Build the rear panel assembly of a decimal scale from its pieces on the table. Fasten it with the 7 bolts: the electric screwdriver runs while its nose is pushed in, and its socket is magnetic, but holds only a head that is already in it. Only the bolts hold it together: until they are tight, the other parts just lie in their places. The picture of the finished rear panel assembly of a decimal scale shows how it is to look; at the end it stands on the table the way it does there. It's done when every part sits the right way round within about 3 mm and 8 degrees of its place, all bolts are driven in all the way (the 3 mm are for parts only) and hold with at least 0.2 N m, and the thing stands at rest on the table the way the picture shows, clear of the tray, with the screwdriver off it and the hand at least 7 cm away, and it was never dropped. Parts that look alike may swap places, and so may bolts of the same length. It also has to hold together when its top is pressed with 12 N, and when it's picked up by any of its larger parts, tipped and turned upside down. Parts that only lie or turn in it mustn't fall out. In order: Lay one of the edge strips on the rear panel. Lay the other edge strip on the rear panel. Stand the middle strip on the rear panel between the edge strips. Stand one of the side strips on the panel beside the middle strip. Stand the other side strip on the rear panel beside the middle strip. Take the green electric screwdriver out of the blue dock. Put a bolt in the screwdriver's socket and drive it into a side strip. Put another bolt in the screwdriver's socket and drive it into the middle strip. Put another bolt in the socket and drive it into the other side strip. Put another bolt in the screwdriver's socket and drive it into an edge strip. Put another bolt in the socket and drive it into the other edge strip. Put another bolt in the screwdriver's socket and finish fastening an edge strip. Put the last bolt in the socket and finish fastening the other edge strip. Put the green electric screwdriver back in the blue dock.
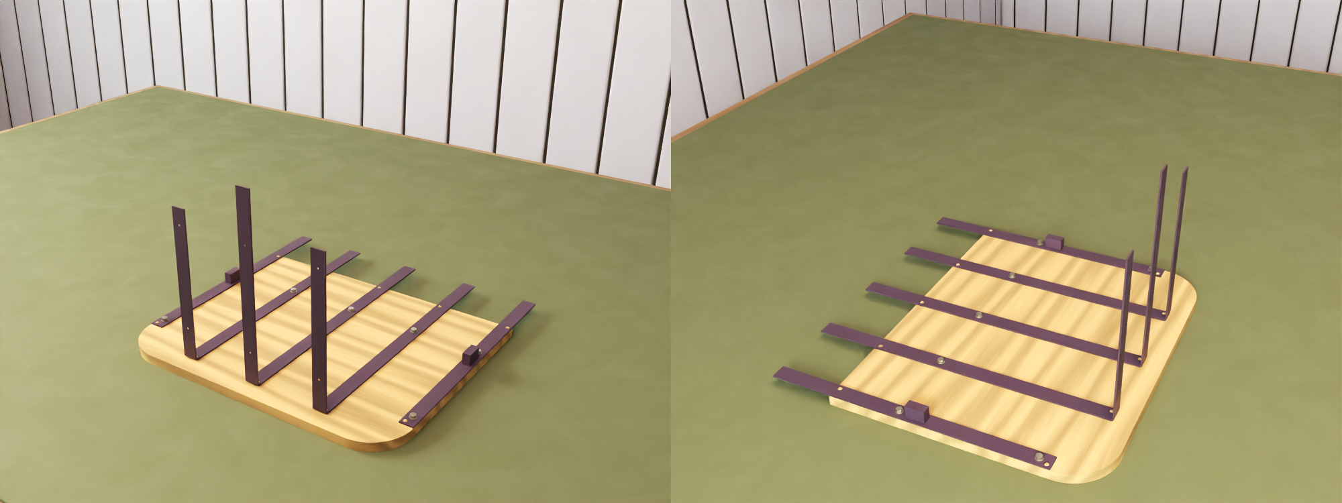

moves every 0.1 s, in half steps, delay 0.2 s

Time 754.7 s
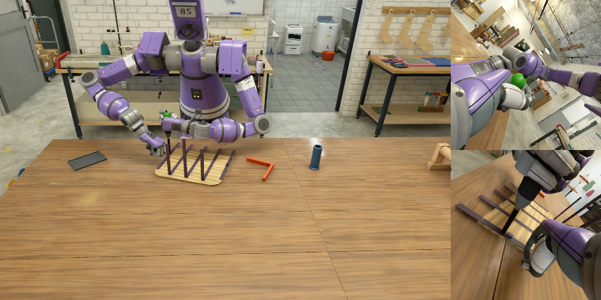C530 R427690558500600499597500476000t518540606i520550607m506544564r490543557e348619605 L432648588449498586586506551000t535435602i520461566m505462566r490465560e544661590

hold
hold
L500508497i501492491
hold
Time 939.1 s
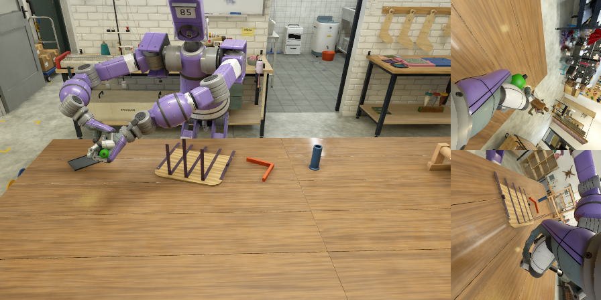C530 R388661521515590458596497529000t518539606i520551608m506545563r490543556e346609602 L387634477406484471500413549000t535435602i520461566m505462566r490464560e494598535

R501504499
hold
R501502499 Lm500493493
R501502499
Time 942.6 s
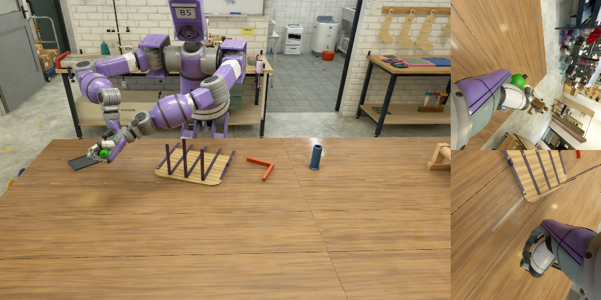C530 R386661521442575468580560493000t518539607i520551608m506545563r490543556e349603591 L387634477406483471500413550000t535435602i521461566m506462566r491464560e494600535

R501500499491514528500 Lr499492494
R501502499491514525500
R501502499491512522500
R500502500493508515500
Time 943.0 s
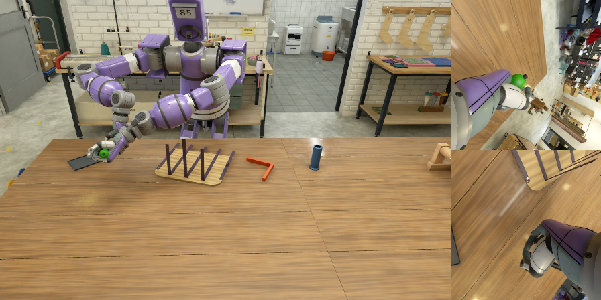C530 R386661521424558470565574481000t518539607i520551608m506545563r490543556e353604586 L387634477406483471500413550000t535435602i520461566m505462566r490464560e494600535

Lm500492494
hold
Rt502511493
hold
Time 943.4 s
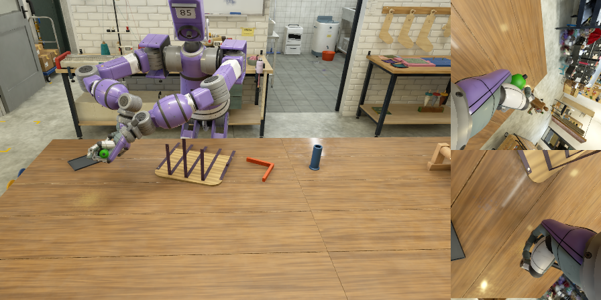C530 R386661520418550471557578474000t518539607i520551608m506545563r490543556e355605582 L387634477406483471500413549000t535435602i520461566m505462566r490464560e494599535

hold
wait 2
R500500500501502504500 L500500500503498494500i501492491
R500502500498506510500e512496486 L499504499506494489500
R501502499494508517500 L500506497507492482500
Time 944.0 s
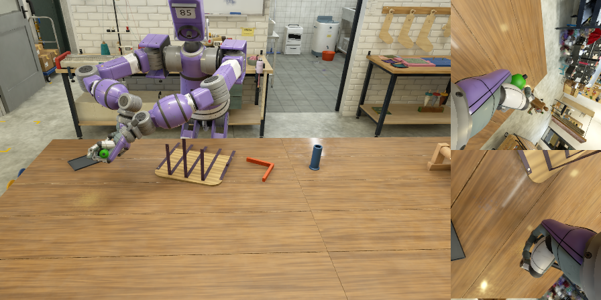C530 R386661521418550471557578475000t518539607i520551608m506545563r490543556e355605582 L387634477406483471500413549000t535435602i520461566m505462566r490464560e494600535

R501502499491512525500 L500510494510488476500e459442512
R500502500491514528500 L501510496509488478500
R500502500490514527500i501490493
R501500499490514527500
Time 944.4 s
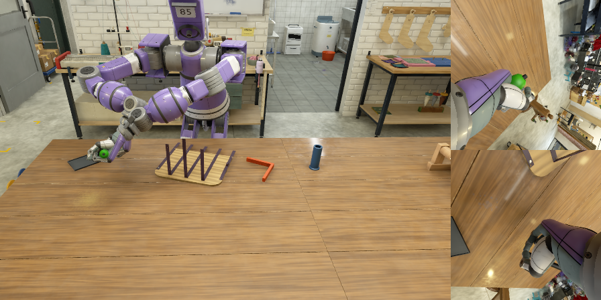C530 R386661520411539475545583469000t519539607i520551608m506545563r490543556e359606578 L387636476406495465488412545000t535435602i520461566m506462566r490464560e488591537

R501504501491514528500 L501500501503500497500m500493493
R501502501491512528500i501490493
R500502500491510522500
R500502500494508517500
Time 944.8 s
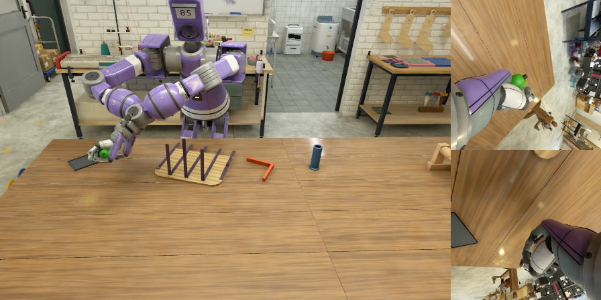C530 R385660521403518483524588459000t518539607i520551608m506545563r490543556e366609571 L387637476407501463482412543000t535435602i520461566m506462566r490464560e486588538

R501502501497504508500 Lr500493493
hold
hold
R500500500 Lr499492493
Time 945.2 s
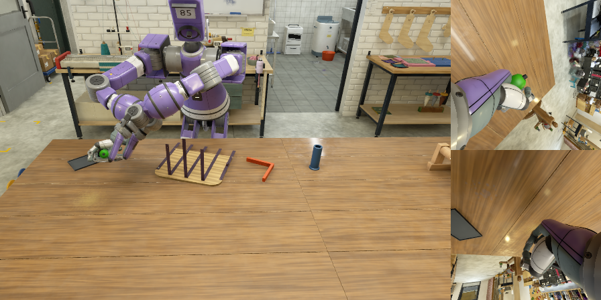C530 R385660521401505488510588454000t518539607i520551608m506545563r490543556e370612568 L387637476407501463482412543000t535435602i520461566m506462566r490464560e486588538

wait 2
Rt501510494i501491494m500501500
Rt501508495i501493495
Rt501507496i501494496
Rt500506497i500495497 Lm500492494
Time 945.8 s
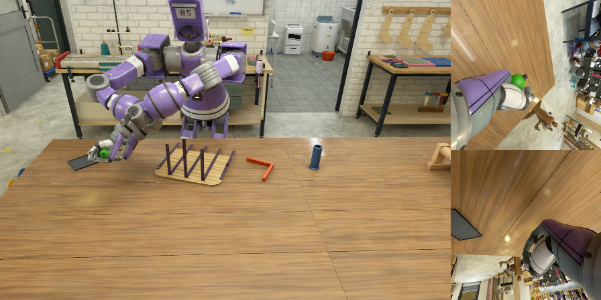C530 R385660521401506488511588454000t518539607i520551608m506545563r490543556e370612568 L387637476407501463482412543000t535435602i520461566m506462566r490464560e486588538

Rt501505497i500496497
R500502503
R499502504i500497498m500499501
R497502506t501504498r500500501 Lr500492494
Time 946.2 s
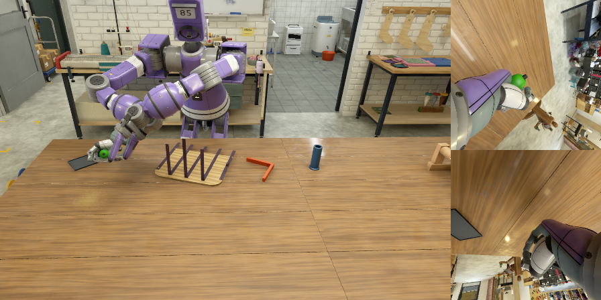C530 R385660521401506488511588454000t518539607i520551608m506545563r490543556e370612568 L387637476407501463482412543000t535435602i520461566m506462566r490464560e486588538

R497502506m500499502
R496506513r500499502
R494508517t500503499m500500502
R496506513 Lr499492493
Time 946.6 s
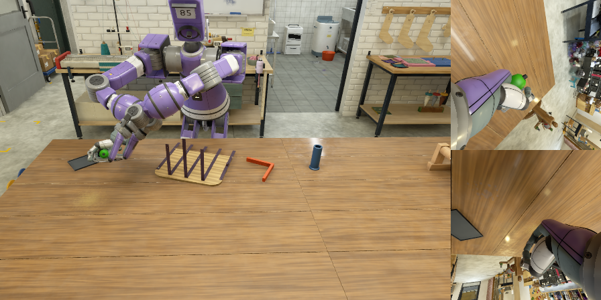C530 R385660522401506488511588454000t518540606i519551608m506544564r490543557e370612569 L387637476407501463482412543000t535435602i520461566m506462566r491464560e486588538

Rr500500501 Li502492492
Rm500500501
Rr500500501
Rm500500501
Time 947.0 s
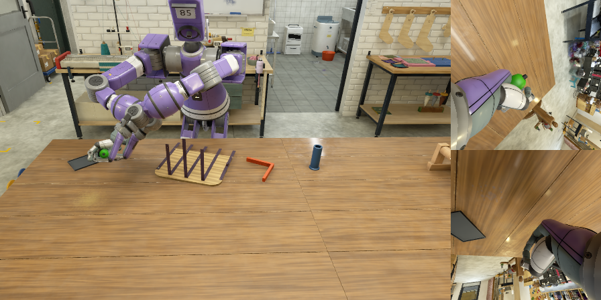C530 R384662524401506488511588454000t518540606i519551608m506544566r490542558e368613570 L387637476407501463482412543000t535435602i521461566m506462566r491464560e486587538

Li501492491
hold
Li500492491
hold
hold
Lr499492494
Lm499493493
L501500501500500500500
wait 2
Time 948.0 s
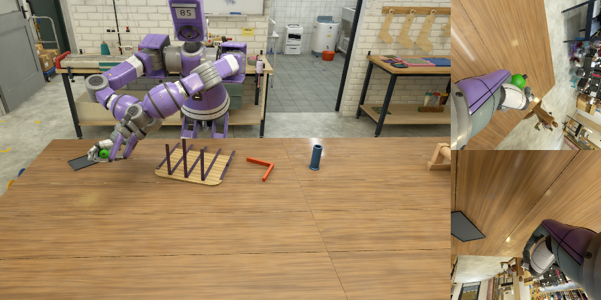C530 R384662524401506488511588454000t518540606i519551608m506544567r490542559e368613570 L387637476407501463482412543000t535435602i520461566m505462566r490464560e486587538

L500498500
hold
hold
Lm500492494
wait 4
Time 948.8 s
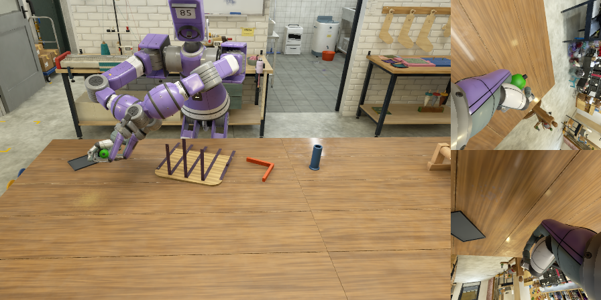C530 R384662524401506488511588454000t518540606i519551608m506544567r490542559e368613570 L387637476407501463482412543000t535435602i520461566m505462566r490464560e486588538

hold
hold
Lm501493493
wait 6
Lm499492494
hold
hold
hold
hold
hold
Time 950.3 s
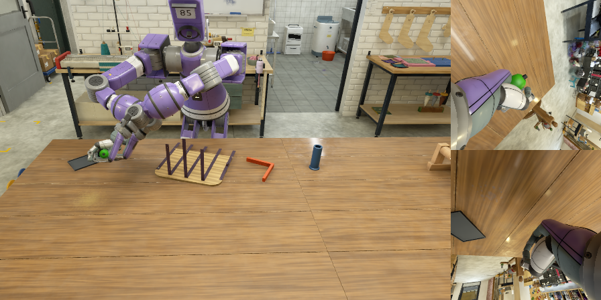C530 R384662524401506488511588454000t518540606i519551608m506544567r490542559e368613570 L387637476407501463482412543000t535435602i520461566m505462566r490464560e486588538

hold
hold
Li502492492
Lm500493493
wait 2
Li501492491
hold
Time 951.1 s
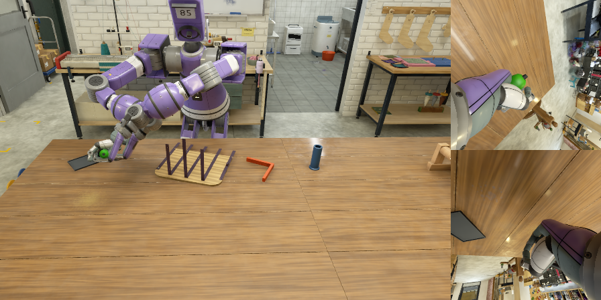C530 R384662524401506488511588454000t518540606i519551608m506544567r490542559e368613570 L387637476407501463482412543000t535435602i521461566m505462566r490464560e486588538

hold
Li500492491
hold
Lm501492493
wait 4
Lm500492494
hold
Lm499492493r500493493
hold
hold
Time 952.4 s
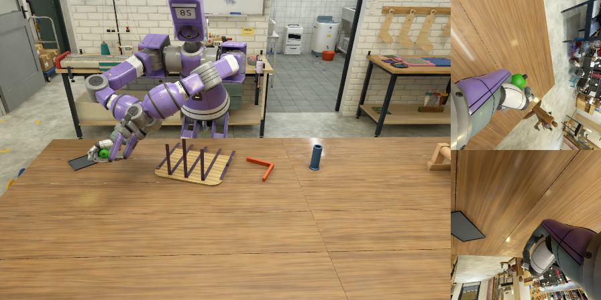C530 R384662524401506488511588454000t518540606i519551608m506544567r490542559e368613570 L387637476407501463482412543000t535435602i520461566m506462566r490464560e486588538

hold
hold
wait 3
Li501492491
Lm500492494r499492494
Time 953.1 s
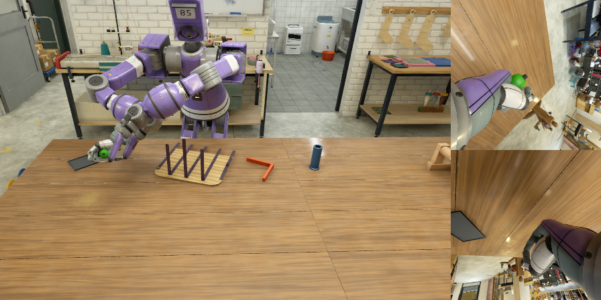C530 R384662524401506488511588454000t518540606i519551608m506544567r490542559e368613570 L387637476407501463482412543000t535435602i520461566m505462566r491464560e486588538

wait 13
Lm500493493
hold
hold
hold
hold
hold
hold
hold
hold
Li502492492
hold
Lr499491493
hold
Lr499492494
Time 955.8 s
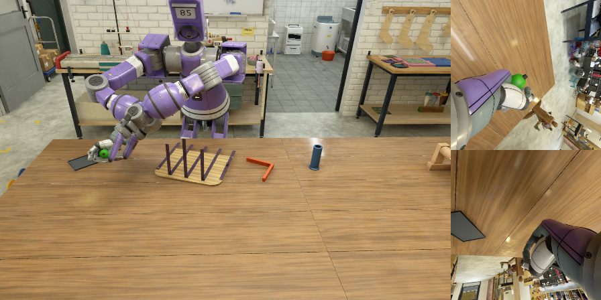C530 R384662524401506488511588454000t518540606i519551608m506544567r490542559e368613570 L387637476407501463482412543000t535435602i521461566m505462566r490464560e486588538

Li500492492
Lm500492494
hold
hold
Li501492491
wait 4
Lr500492493
Lm500493493
hold
hold
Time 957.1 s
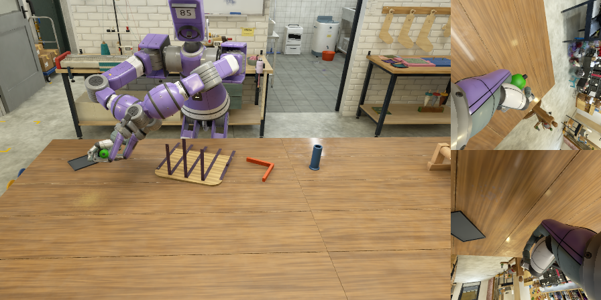C530 R384662524401506488511588454000t518540606i519551608m506544567r490542559e368613570 L387637476407501463482412543000t535435602i520461566m506462566r491464560e486588538

hold
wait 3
B494503500
B481510500
B467518500
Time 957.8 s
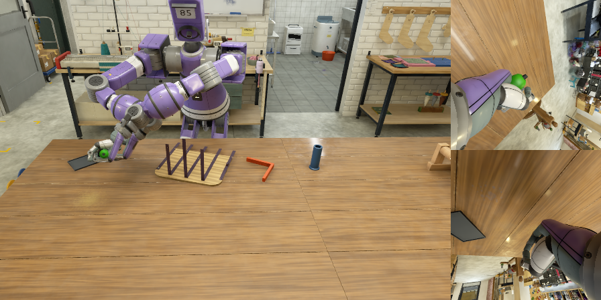C530 R384662524401506488511588454000t518540606i519551608m506544567r490542559e368613570 L387637476407501463482412543000t535435602i520461566m506462566r491464560e486588538

B458523500
B458523499
Lr499492494 B463520499
B477513500
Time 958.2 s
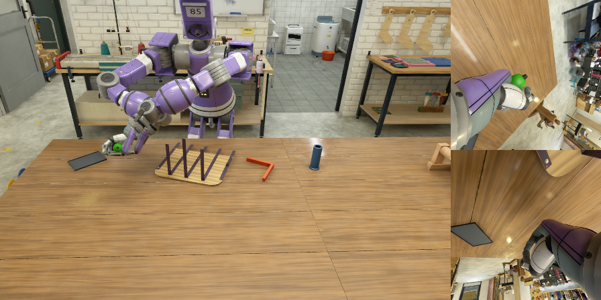C530 R394661537401505488511588454000t518540606i519551608m506544567r490542559e377613580 L397637489407500463482412543000t535435602i520461566m506462566r491464560e494588548

hold
hold
hold
hold
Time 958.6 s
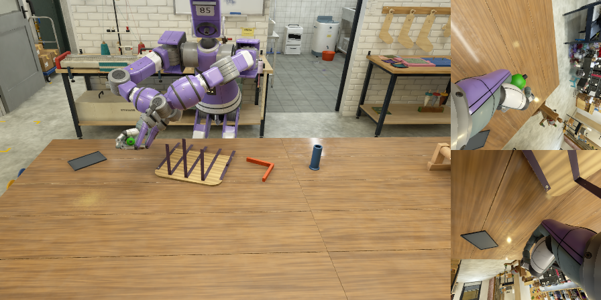C530 R401661545401505488511588454000t518540606i519551608m506544567r490542559e385613591 L403637497407500463482412544000t535435602i520461566m506462566r490464560e502588558

hold
hold
hold
hold
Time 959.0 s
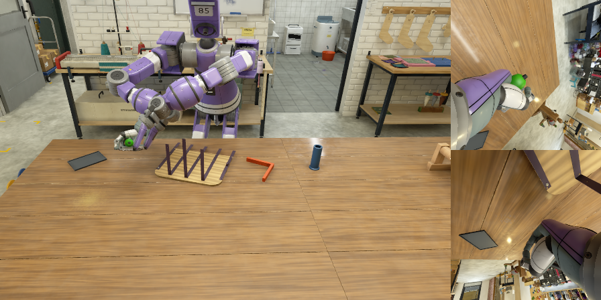C530 R400661544401505488511588454000t518540606i519551608m506544567r490542559e384613590 L402637496407501463482412543000t535435602i520461566m506462566r490464560e501588558

hold
hold
hold
L500500500
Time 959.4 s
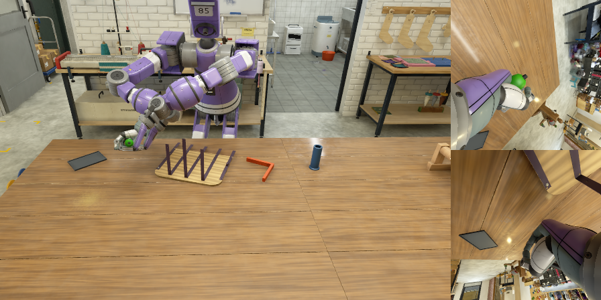C530 R400662544401506488511588454000t518540606i519551608m506544567r490542559e384613590 L402637496407501463482412543000t535435602i520461566m506462566r490464560e501588558

hold
Lm499492494
hold
hold
Lr499493494
hold
hold
hold
Lm500493493
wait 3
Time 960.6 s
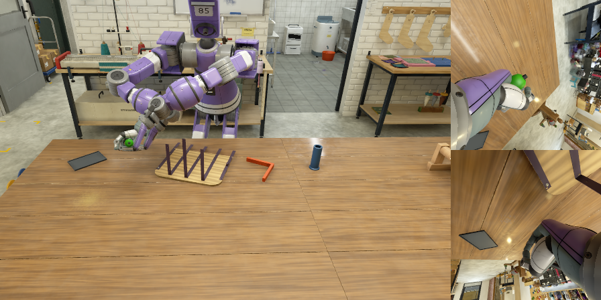C530 R400662544401506488511588454000t518540606i519551608m506544567r490542559e384613590 L402637496407501463482412543000t535435602i520461566m505462566r490464560e501588558

Lm501492494
hold
Lr499493493
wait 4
Lm499493493
Lr500492494
hold
hold
hold
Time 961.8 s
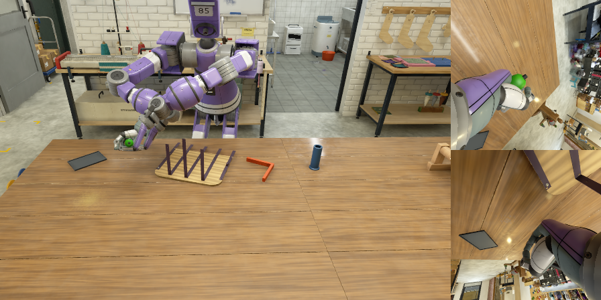C530 R400662544401506488511588454000t518540606i519551608m506544567r490542559e384613590 L402637496407501463482412543000t535435602i520461566m505462566r490464560e501588558

hold
hold
hold
hold
hold
hold
hold
Lm500492494
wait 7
Li500493490
hold
Lr499493494
Li501492491
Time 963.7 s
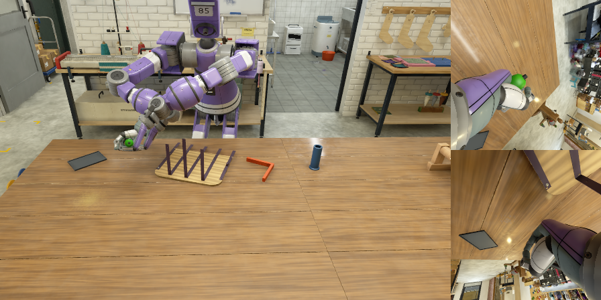C530 R400662544401506488511588454000t518540606i519551608m506544567r490542559e384613590 L402637496407501463482412543000t535435602i520461566m505462566r491464560e501588558

Lm501493493
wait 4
Lm500492493
hold
hold
Lm499492494
Re503480492
Re507458482
Re512448478
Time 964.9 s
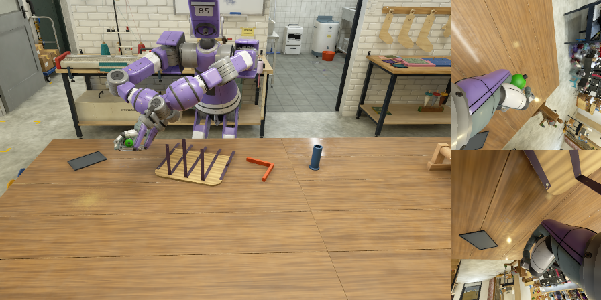C530 R400662544401506488511588454000t518540606i519551608m506544567r490542559e384613590 L402637496407501463482412543000t535435602i520461566m505462566r490464560e501588558

Re515446478
Re519444476
Re522448479
hold
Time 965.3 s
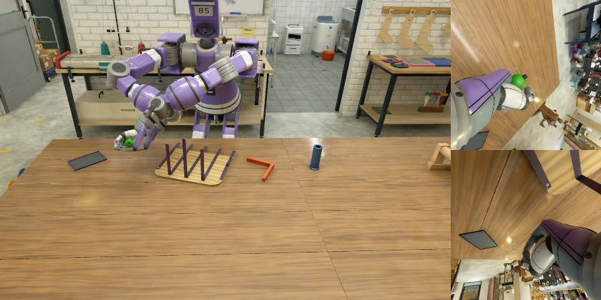C530 R400662544401505488510588454000t518540606i519551608m506544567r490542559e387603586 L402637496407501463482412543000t535435602i520461566m505462566r490464560e501588558

Re507486496
Li501492492
hold
hold
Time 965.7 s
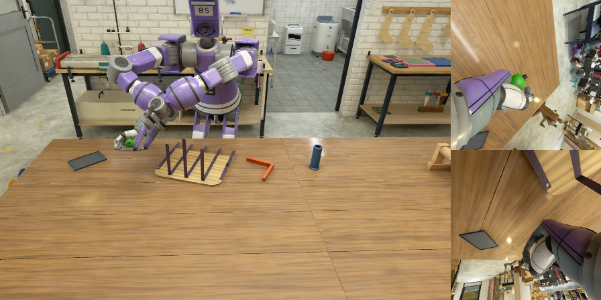C530 R400662544401505488511588454000t518540606i519551608m506544567r490542559e389596583 L402637496407501463482412543000t535435602i520461566m505462566r490464560e501588558

Lm500493493
hold
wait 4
R510498507500500497500t500503498i501496497 L506494494504498501500m501492493
R527496519502498493500t500504498m500500499r500500499 L514486483508494506500e516506493
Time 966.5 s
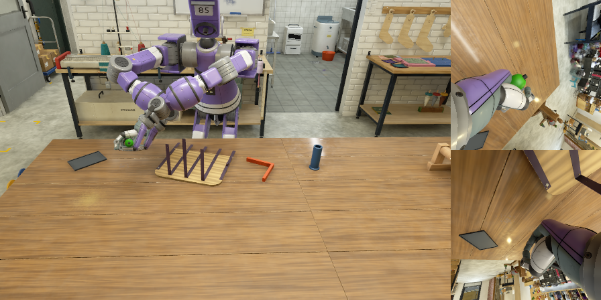C530 R400662544401506488511588454000t518540606i519551608m506544567r490542559e390595583 L402637496407501463482412543000t535435602i520461566m505462566r490464560e501588558

R534492526504496487500m500501498r500501498 L520482483513488510500
R535484525506496480500 L526484492518482516500e537520486
R529478522506496477500m500500498 L523486503522480520500
R524476519506496477500m500500499r500500499 L520490509525480520500m500492494r500492493
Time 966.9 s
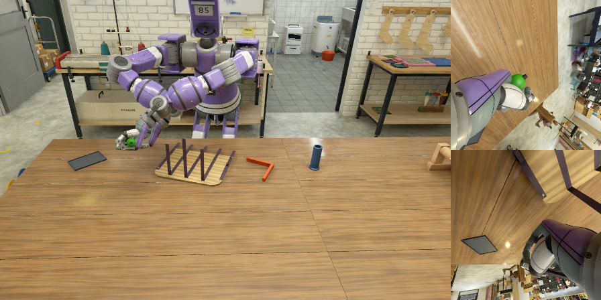C530 R405661548402513486518588456000t518540606i519551608m506545565r490542558e389595583 L406634493410498457485408536000t535435602i520461566m506462566r490464560e504589557

R520474514505496476500 L517488512524480522500
R518478513505496476500 L517492514524480522500m499492493
R517476512507496476500 L515492516524478522500
R514476512507496476500 L514492517525478520500i501492491
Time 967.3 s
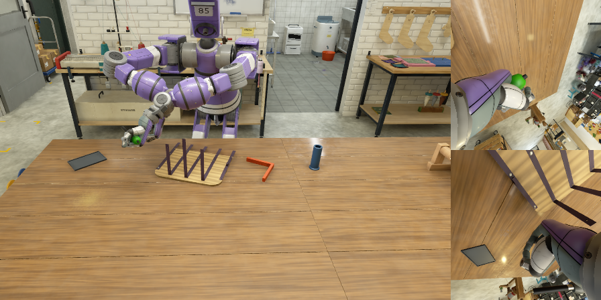C530 R410656552406531483535585460000t518540606i519551608m507545564r490543557e384591587 L410632494418493443496402518000t535435602i520461566m506462566r491464560e511592555

R513476510506496477500 L512492519525480520500
R513474510506496477500e476480526 L514492517524478522500
R511476509506496477500 L514494517524478522500
R511478509506496477500 L512492516524480522500
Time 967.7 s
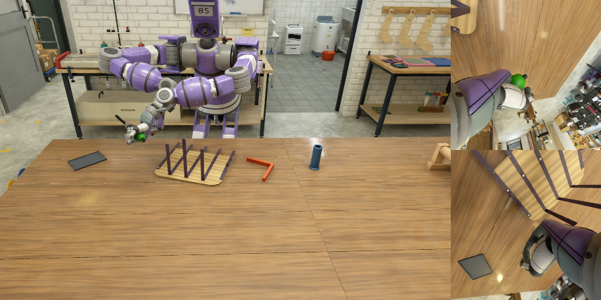C530 R414652554414547482550579466000t518540606i519551608m507545564r490543557e378588592 L414631497430492429510401501000t535435602i520461566m505462566r491464560e516595554

R511480509506498477500 L514494517525480520500r499492494
R513480507506500477500 L515492519525480520500
R513482507505500479500 L515492519525480520500
R513482507505500479500 L517492517525480520500m500492494
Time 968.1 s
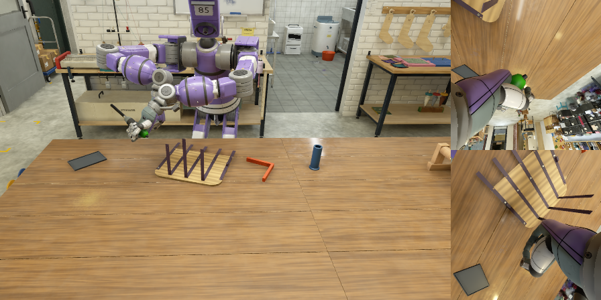C530 R417648556423562483564571471000t518540606i519551608m507545564r490543557e374585598 L418630500443495418526404487000t535435602i520461566m505462566r491464560e519598554

R514484506505502479500 L517492517528480520500
R515488505503504480500 L518492516528480520500
R515492505505506482500 L520490514527480519500
R517492506505508482500 L520492514529480519500
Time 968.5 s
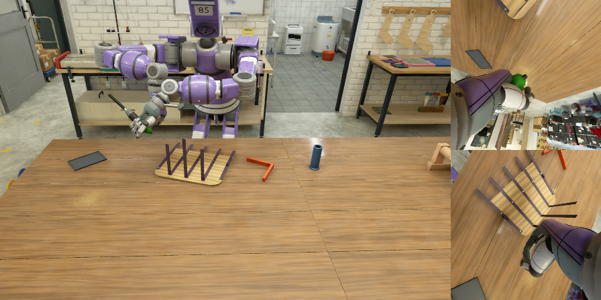C530 R420644557434573485574561472000t518540606i519551608m507545564r490543557e370585602 L422629504456504410543413475000t535435602i520461566m505462566r490464560e522601554

R517494506503510483500 L520492514529482519500
R517496506505510485500 L522492515529482519500
R518498505505510485500 L524492513528482517500
R518498505505512485500 L524492513529482519500
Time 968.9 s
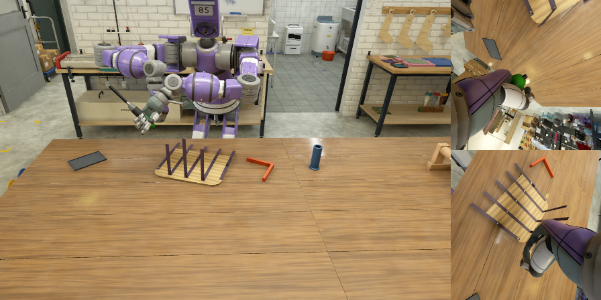C530 R424643559443582491579552469000t518540606i519551608m507545564r490543557e369585604 L427628507468517407559427466000t535435602i520461566m505462566r490464560e526603554

R518500505503514486500 L522490512529484519500
R520502503504514487500 L521490513529484519500
R520504503504516487500e503498497 L524492510529484519500
R520506503503516489500 L524492510531484517500m500493493e521516502
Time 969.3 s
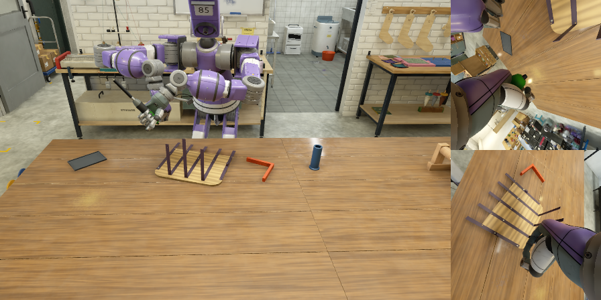C530 R429643560452588498582544463000t518540606i519551608m507545564r490543557e368586605 L432627510476533409573444460000t535435602i520461566m505462566r490464560e530605554

R520506503503516489500 L525490509531484517500
R518506505504518490500 L525494512531486517500
R518504502503520492500e504498496 L525488509529486519500
R518510502503520492500 L527494508531486517500
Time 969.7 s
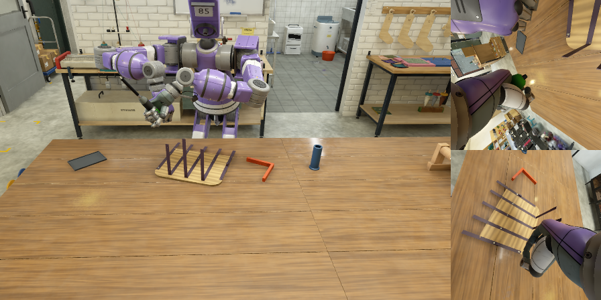C530 R433645561460591506580539454000t518540606i519551608m507545564r490543557e369588604 L437626513481550415584463459000t535435602i520461566m506462566r490464560e534608554

R520512500504520490500 L525492509532486519500
R520516503506520492500 L525498509532486516500
R518512502504520493500 L524492507531488517500
R518512502503520494500 L525492506531488517500
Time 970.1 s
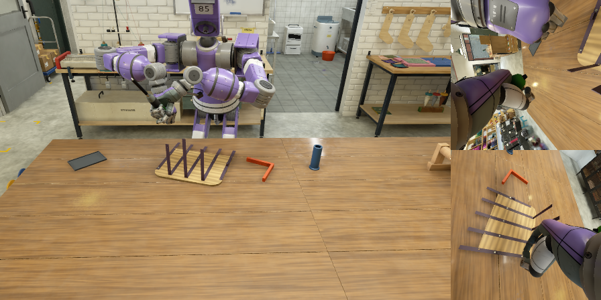C530 R438647561467593515575536444000t518540606i519551608m507545564r490543556e370589603 L443626515481566427591484463000t535435602i520461566m506462566r490464560e540609556

R520512500503522494500 L525494506531488517500
R521514502504522493500 L525494506532486516500
R521514502504522493500e506502489 L525494506532488516500r499491494
R521514502503524494500 L528494506534488518500
